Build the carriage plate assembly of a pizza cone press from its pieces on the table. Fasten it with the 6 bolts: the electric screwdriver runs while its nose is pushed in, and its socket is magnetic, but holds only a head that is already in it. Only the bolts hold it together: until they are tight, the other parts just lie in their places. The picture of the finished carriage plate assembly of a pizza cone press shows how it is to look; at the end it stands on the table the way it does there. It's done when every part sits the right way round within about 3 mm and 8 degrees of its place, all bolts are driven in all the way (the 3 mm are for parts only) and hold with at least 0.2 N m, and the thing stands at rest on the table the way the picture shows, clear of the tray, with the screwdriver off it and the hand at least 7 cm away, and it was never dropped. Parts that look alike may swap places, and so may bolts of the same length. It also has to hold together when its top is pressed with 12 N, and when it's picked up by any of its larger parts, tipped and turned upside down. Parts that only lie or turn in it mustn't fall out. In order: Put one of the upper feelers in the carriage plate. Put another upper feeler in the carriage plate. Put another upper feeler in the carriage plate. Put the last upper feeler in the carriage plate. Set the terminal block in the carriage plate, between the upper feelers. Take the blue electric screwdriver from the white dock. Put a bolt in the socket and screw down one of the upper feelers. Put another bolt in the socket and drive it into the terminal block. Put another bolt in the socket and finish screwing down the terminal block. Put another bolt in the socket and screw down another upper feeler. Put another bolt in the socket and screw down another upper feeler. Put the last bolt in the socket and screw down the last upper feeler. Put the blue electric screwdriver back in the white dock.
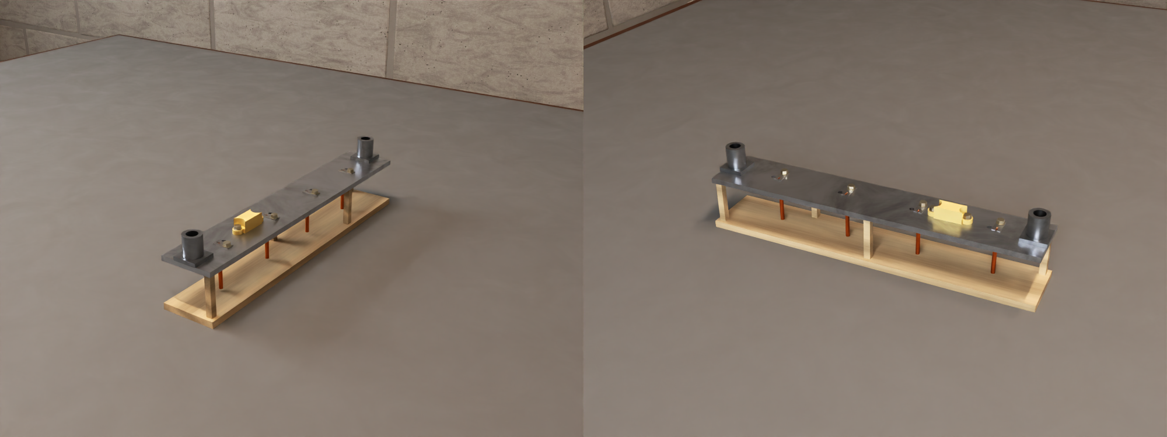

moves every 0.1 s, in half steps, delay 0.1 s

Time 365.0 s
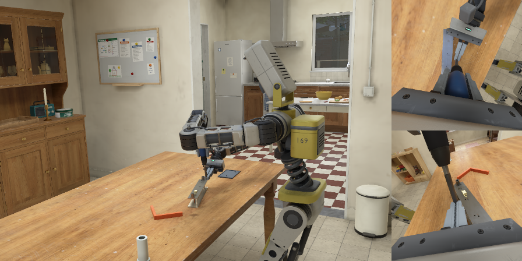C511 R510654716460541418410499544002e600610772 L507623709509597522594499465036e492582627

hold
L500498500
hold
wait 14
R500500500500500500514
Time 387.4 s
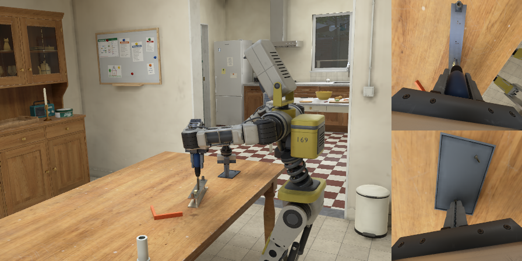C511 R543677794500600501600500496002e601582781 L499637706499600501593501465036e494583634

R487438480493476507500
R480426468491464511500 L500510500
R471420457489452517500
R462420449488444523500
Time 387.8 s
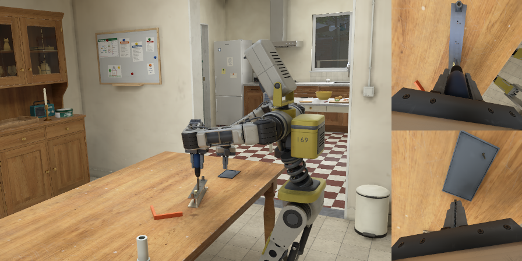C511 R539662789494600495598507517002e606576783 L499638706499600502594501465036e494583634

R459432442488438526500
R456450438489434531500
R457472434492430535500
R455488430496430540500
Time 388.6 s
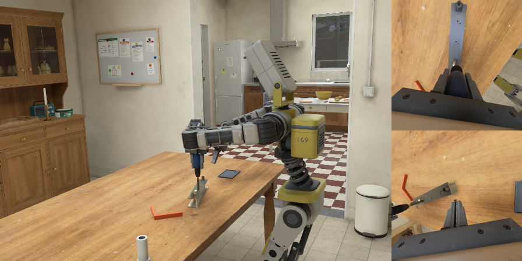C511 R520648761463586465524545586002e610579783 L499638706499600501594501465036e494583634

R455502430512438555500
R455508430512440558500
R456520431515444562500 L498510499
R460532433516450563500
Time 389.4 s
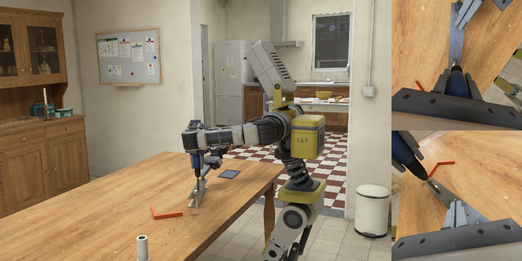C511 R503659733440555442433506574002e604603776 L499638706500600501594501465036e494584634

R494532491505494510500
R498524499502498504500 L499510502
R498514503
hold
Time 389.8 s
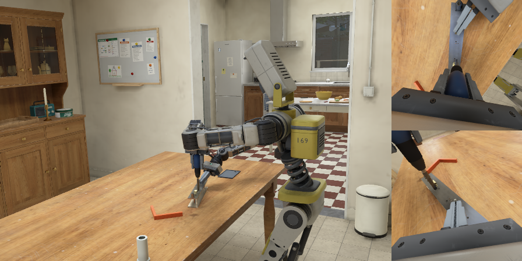C511 R502665732439553441430499572002e603611772 L499638707500600501594501465036e494584634

R498504499
hold
hold
L498510499
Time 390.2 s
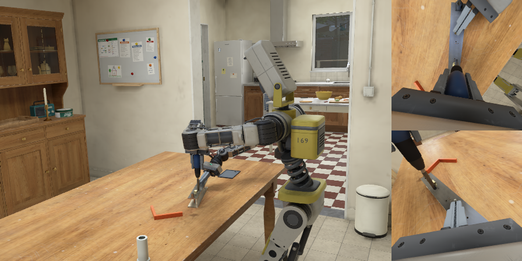C511 R502665732439553441430499572002e602611772 L499638707500600501594501465036e494584635

hold
hold
R500504500
hold
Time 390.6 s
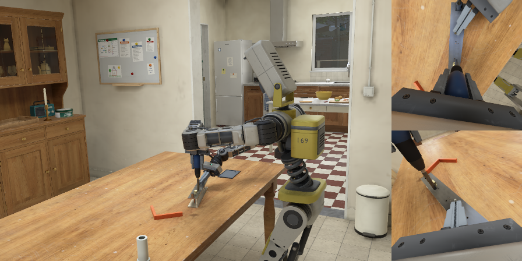C511 R502665732439553441430499572002e602611772 L499639706500600501594501465036e494584634

hold
hold
hold
hold
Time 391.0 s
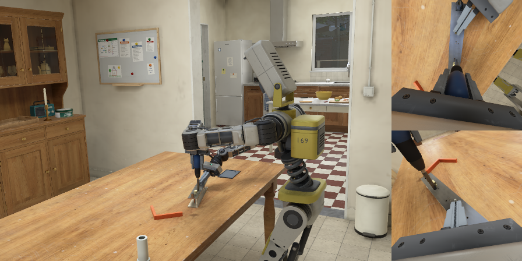C511 R502665732438553441430499572002e602611772 L499639706500600501594501466036e494584634

hold
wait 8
L497504501
L497500501
L497494501
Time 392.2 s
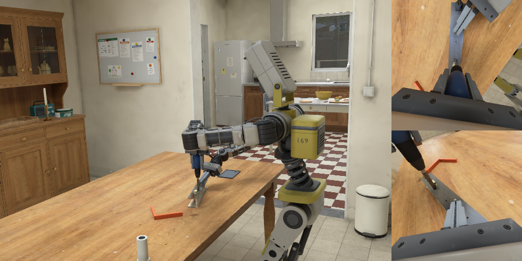C511 R502665732438553441430499572002e602611772 L499638706500600501594501465036e494584634

L498486499
R500502500 L500470500502500501500
R500500500 L504448500504500498500
R501490498 L512434503510500495500
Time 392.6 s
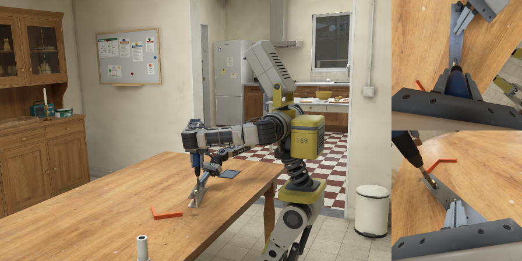C511 R502665732439553441430499572002e602611772 L499637706500600502594501465036e494583634

R502480497500498500500 L520428506517500492500
R507470490499492502500 L526432505521500490500
R510466480497486501500 L526442505521500490500
R518468464493476503500 L519458503517500492500
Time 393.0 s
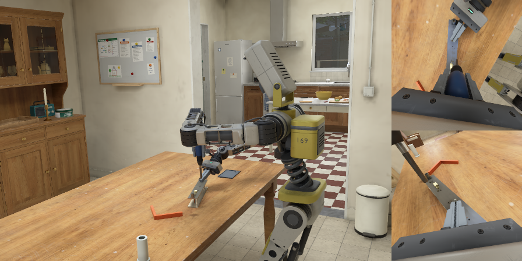C511 R502661731440552440429499570002e603609773 L502621707505599513594500465036e493578630

R526474452490468505500 L513472501510500495500
R528480449487466508500 L508486503507500497500
R527484455487470508500
R519488467491478506500
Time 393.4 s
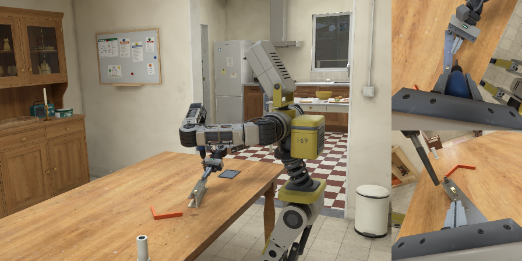C511 R507656722452546425416500554002e602611772 L506615708509597522594499465036e492578627

R511492479495486504500
R505496489496494502500 L501498498
hold
hold
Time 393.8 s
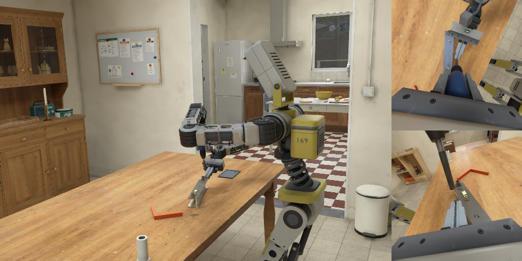C511 R510654716460541418410500544002e601613771 L506615708510597522594499465036e492578626

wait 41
L500500500
L502510501
L502522504
L504524505
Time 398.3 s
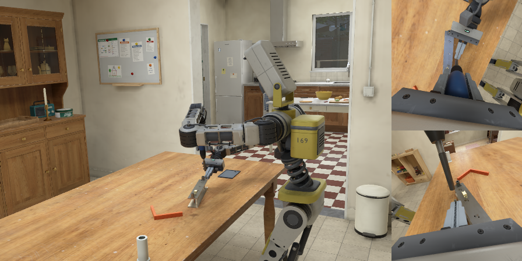C511 R510654716460541418410500544002e601613771 L506616708510597522594499465036e492578626

L502522504
L502516501
L502510501
L501508503
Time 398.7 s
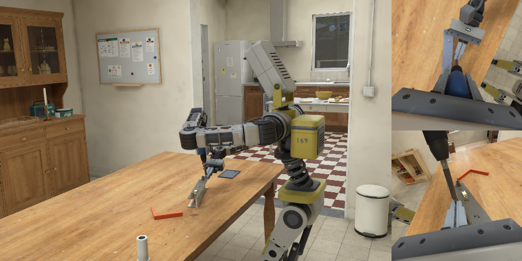C511 R510654716460541418410500544002e601613771 L506621709510597522593499465036e492581627

L501510503
L501512503
L501514503
hold
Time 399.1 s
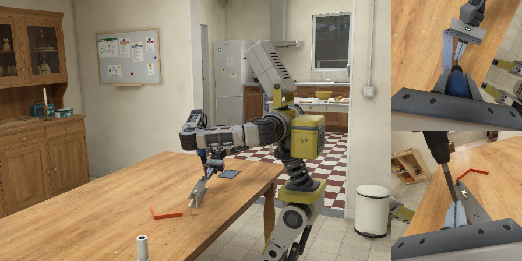C511 R510654717460541418410500544002e601613771 L507623709510597522593499465036e492582627

R499492497
hold
hold
L500502500
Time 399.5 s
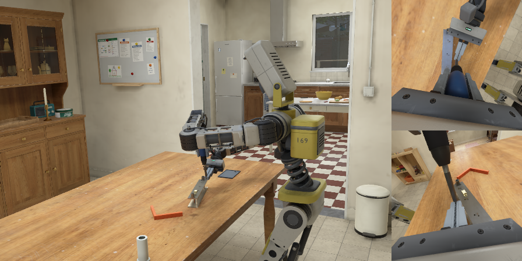C511 R510654717460541418410500544002e601613771 L507623709510597522593499464036e492582627

L501498498
L501496498
L501496498
hold
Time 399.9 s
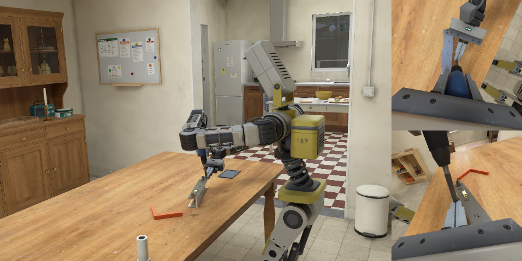C511 R510654716460541418410500544001e601613771 L507623709510597522594499465036e492582627

hold
hold
hold
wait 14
R500500500500500500515
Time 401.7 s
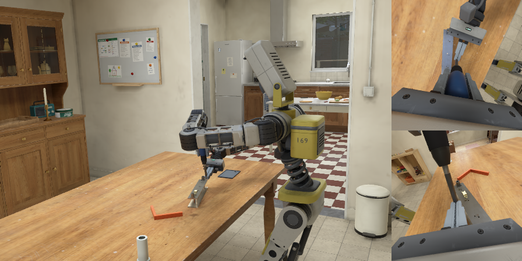C511 R510654716460541418410500544001e601613771 L507623709510597523594499465036e492582627

R500500500500500500509
hold
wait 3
R502500501
R502498504 L498494499
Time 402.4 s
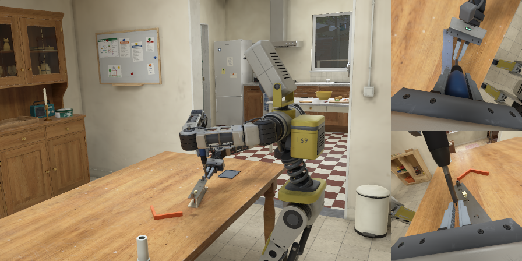C511 R510654716460541418410500544010e601613771 L507623709510597522594499465036e492582627

R506494513 L497490501
R511490526501500498500 L497486505497500501500
R521490542502504489500 L495492516492500505500
R527492561502510475500e523462527 L489502531485500509500
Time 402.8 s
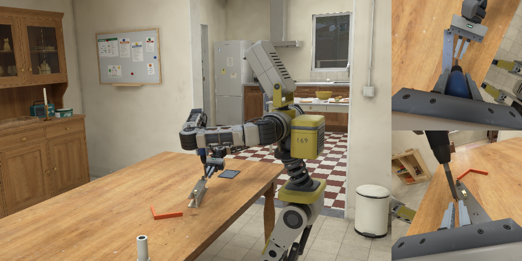C511 R511653718460541418410500544010e602612772 L506622709510597522594499465036e492581628

R537500576503518462500 L486518543479500510500
R544508586506526447500 L485532550479500510500
R550514592509534439500 L487540542482500510500
R551514595510540437500 L490538530487500508500
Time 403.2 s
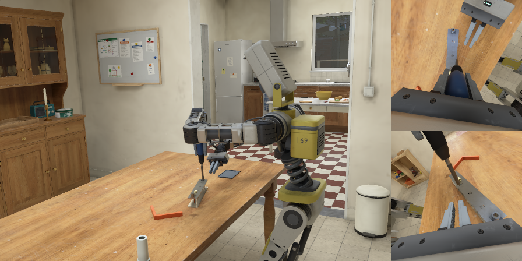C511 R519652735463554425420522556010e609603778 L504625718503600508594500465036e497578643

R551516598510546437500 L496528517492500505500
R550518599511550438500 L498518506
R553518599514552442500 L499510502
R552518596516554446500
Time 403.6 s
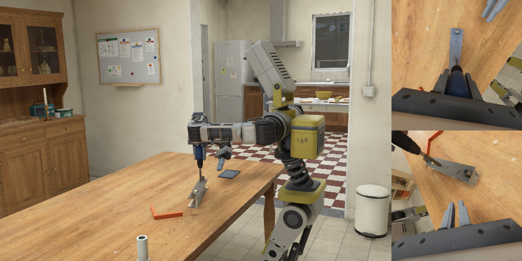C511 R530656756470575441460546579010e615593782 L502632722499600501594501465036e500580650

R551518598518558450500e515464507
R549516601519560453500
R550514604521564456500
R552514600523566460500
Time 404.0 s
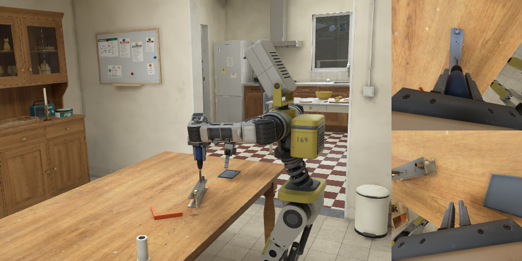C511 R541659777480590462514541590010e618586784 L502632722499600501594501465036e500580650

R550512599526566467500
R549510601527566470500
R546514591525560476500
R538524574523550484500
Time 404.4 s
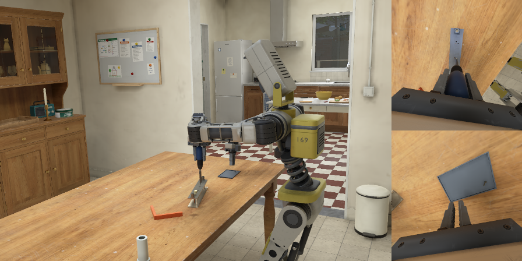C511 R551662797491598483559519578010e620583784 L502632722499600501594501465036e500580650

R527534553518536490500
R515540531512522493500
R506536516505510496500
R501524506
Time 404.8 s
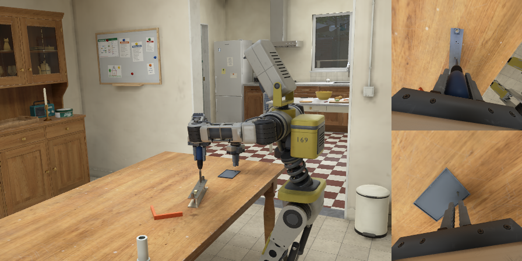C511 R559667811499600499583501555010e619584784 L502632722499600501594501465036e500580650

R500514500
hold
hold
R500500500
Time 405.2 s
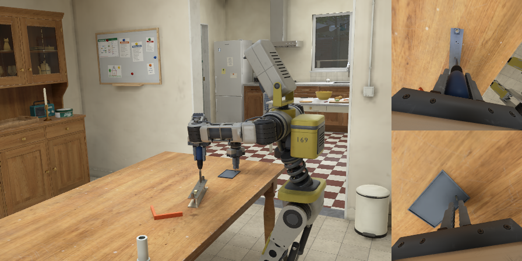C511 R559672812500600501585499553010e617586784 L502632722499600501594501465036e500580650

hold
hold
hold
hold
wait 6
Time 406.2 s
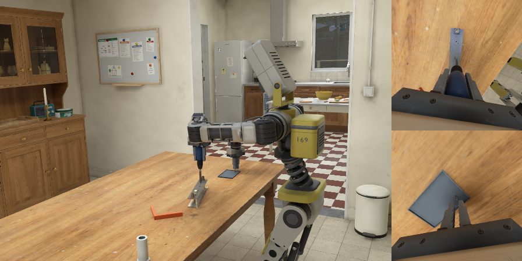C511 R559672812500600501585500553010e617586784 L502632722499600501594501465036e500580650

hold
hold
hold
hold
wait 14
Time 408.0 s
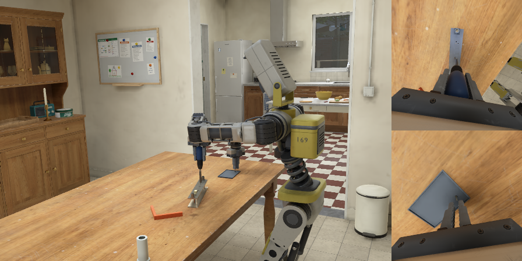C511 R559672812500600501585500553010e617586784 L502632722499600501594501465036e500580650

hold
hold
hold
hold
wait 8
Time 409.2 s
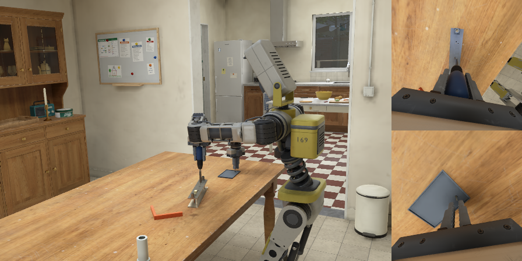C511 R559672813500600501585500553010e617586784 L502632722499600501594501465036e500580650

hold
hold
hold
hold
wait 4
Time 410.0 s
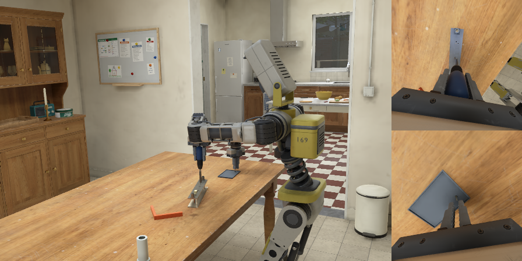C511 R559672813500600501585500553010e617586784 L502632722499600501594501465036e500580650

hold
hold
hold
hold
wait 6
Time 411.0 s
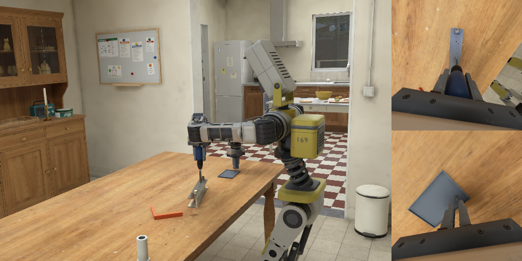C511 R559672813500600501585500553010e617586784 L502632722499600501594501465036e500580650

hold
R500500500500500500496
R501502498
R501506498500502500500
R503510499
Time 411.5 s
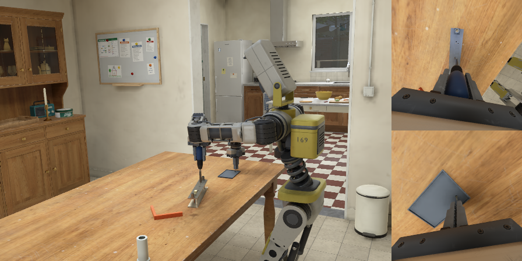C511 R559672812500600501585500553003e617586784 L502632722499600501594501465036e500580650

R501516498500502500500
R501518498500502500500
R501516498
R502510501
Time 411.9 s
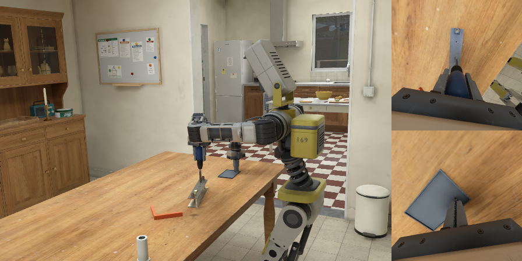C511 R559676812500600501586499552003e616587783 L502632722499600501594501465036e500580650

R502506501
R498502503
R497500505
R496498507
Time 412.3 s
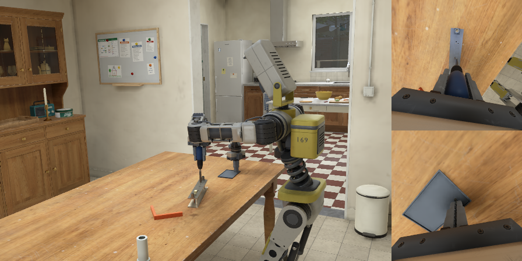C511 R559677812500600501585500552003e616588783 L502632722499600501594501465036e500580650

R497500508
R496498507
R497496505500500500507
R499488502
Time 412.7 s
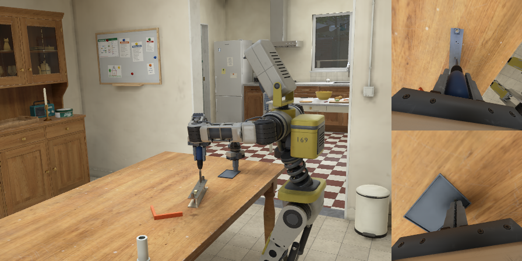C511 R558677814500600500585500552003e614589783 L502632722499600501594501465036e500580650

R500480500
R501478498
R500482500
R499488502
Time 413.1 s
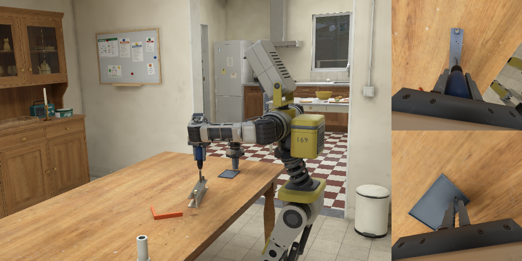C511 R558673814500600501586500552009e615587783 L502632722499600501594501465036e500580650

hold
hold
hold
hold
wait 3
